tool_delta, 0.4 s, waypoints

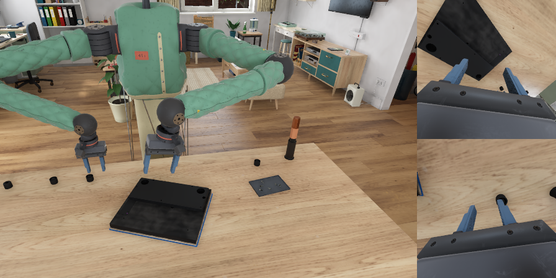R -468 691 907, 1 100 -1, -98 0 -21, 48. L -156 539 708, -25 97 -5, -90 -25 -35, 80. Base. Camera 758, 1 51 86, 100 -1 0

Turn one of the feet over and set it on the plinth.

R480539503500500490501 L500500500 B500500500
